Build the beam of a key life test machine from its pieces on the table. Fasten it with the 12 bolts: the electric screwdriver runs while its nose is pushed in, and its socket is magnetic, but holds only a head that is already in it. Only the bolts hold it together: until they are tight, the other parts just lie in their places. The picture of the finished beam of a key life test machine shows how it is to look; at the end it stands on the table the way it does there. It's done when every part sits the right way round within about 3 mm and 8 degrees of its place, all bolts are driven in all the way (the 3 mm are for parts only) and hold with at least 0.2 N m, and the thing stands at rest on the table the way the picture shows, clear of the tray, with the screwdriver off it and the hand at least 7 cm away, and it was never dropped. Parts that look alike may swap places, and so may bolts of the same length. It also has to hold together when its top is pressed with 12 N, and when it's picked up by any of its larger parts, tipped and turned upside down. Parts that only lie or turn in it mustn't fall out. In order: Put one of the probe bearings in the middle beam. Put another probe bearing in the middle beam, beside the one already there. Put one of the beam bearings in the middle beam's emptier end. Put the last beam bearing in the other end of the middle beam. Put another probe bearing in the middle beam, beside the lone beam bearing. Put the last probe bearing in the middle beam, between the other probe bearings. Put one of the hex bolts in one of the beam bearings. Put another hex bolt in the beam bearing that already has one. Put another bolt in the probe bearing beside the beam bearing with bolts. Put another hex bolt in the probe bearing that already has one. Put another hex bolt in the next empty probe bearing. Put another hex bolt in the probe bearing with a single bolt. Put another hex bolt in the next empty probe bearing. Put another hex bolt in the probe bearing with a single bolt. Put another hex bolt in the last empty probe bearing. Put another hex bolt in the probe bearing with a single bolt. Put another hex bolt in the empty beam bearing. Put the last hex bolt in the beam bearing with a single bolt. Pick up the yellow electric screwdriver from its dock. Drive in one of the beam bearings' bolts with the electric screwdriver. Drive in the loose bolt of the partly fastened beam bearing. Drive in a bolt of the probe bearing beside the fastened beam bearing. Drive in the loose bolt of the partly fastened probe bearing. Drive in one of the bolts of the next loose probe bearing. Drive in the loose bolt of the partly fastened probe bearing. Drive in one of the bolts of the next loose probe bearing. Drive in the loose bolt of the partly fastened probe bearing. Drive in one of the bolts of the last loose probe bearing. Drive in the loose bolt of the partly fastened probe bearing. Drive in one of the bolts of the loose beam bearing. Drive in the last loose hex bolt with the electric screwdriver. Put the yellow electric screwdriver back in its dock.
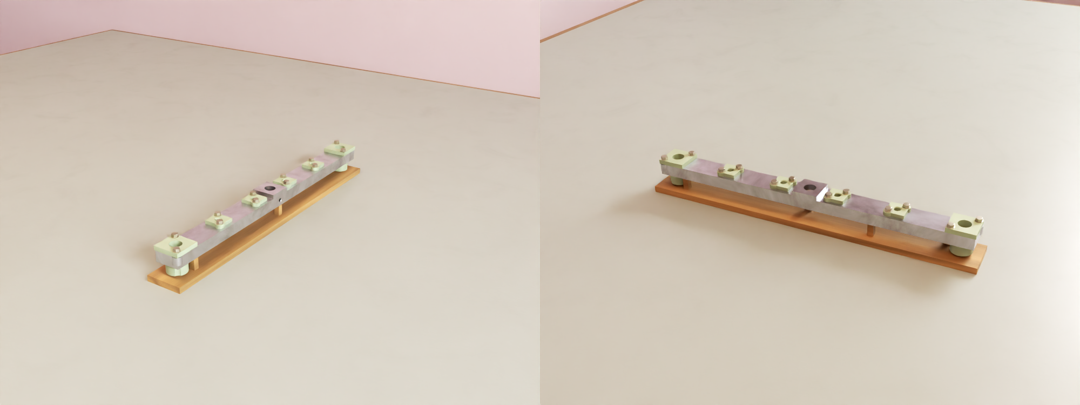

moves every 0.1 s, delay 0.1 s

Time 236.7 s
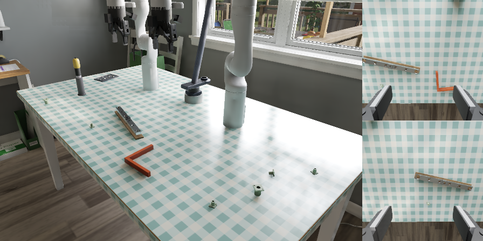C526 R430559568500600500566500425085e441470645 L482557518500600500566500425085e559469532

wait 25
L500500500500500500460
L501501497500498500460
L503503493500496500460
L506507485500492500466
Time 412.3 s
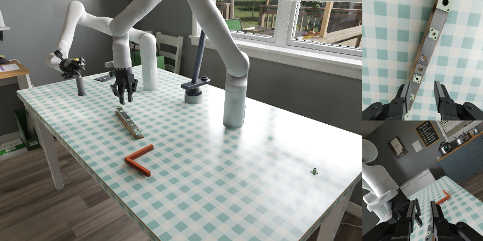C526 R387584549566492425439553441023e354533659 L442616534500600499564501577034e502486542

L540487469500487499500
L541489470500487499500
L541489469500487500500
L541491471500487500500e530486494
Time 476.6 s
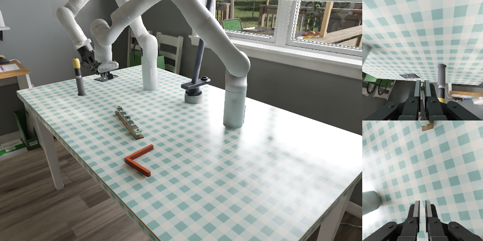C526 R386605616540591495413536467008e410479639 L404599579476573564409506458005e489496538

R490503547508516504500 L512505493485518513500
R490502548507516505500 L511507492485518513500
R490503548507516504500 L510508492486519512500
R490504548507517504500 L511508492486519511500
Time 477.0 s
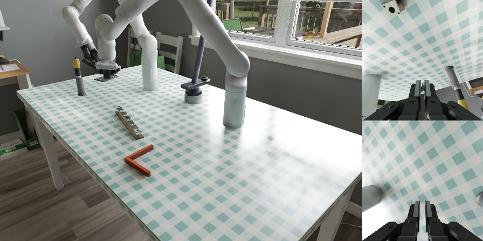C526 R382607636534594495406533493008e412477644 L409601576477581554403482486005e493492540

R491505547507517504500 L511510494486520510500
R492504547506517505500 L510510495486520510500
R492504548506517505500 L510510494486521509500
R493505549506517505500 L510510494486521509500
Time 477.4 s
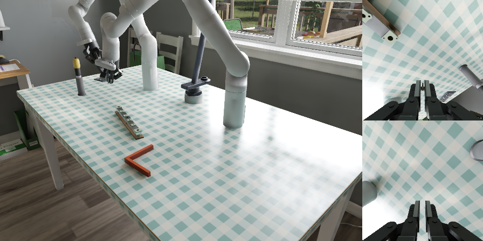C526 R378608657527596496406527520008e412477649 L414606573478588543407467520005e496490543

R493505548505517505500 L510511495486521508500
R493504549505517505500 L510511495486521507500
R493505549505517504500 L509511495486522506500
R493507548504517504500e487505510 L509512495487522506500
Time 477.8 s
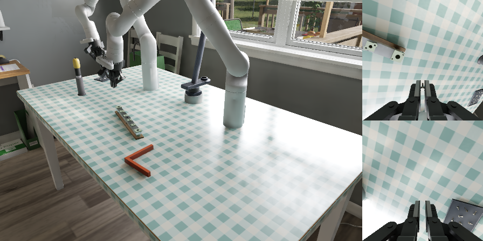C526 R375610677519598497413519545008e409478654 L418610571480593532423465554005e498489546

R494509548504518505500 L509512495487522505500
R496509548504518505500 L509512496487523504500
R496511547503517505500 L508512497487523503500
R495512546503517505500 L507514496487523503500
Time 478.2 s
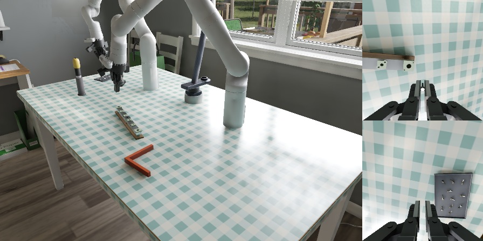C526 R373614698513599498426511567008e403481661 L422615569482596520449474582005e498490549

R495516545503518505500 L507514497487523502500
R495520543502518505500 L507514497488523502500
R497525537502516505500 L506514497489521501500
R496528529502515505500 L504514498490519500500
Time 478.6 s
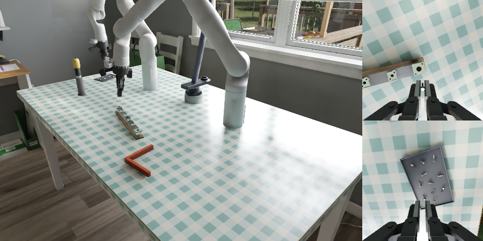C526 R371622716506600499446504584008e394486672 L425621567484598508481489597005e497492553

R497527519501512504500 L502513499491516500500
R498523512501508503500 L501512499493512500500
R499516506501505502500e491508508 L501510499496507500500
R500511502 L500507500
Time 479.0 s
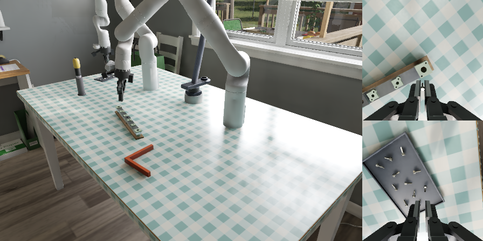C526 R370632724501600500459501591008e388492679 L425627566485599500502500600005e495494557

R499505500 L500504500
R500502499 L500501500
R500500499500500501500
hold
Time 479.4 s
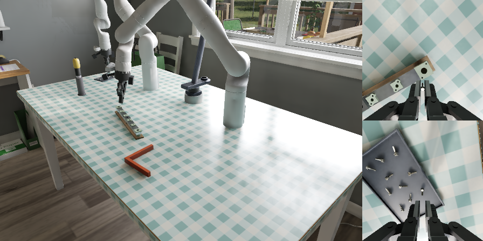C526 R370635724501600500460500592008e388493680 L426628566485599500503501600005e494495557

hold
hold
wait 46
R500502500 L499501500
R499505500 L498503500
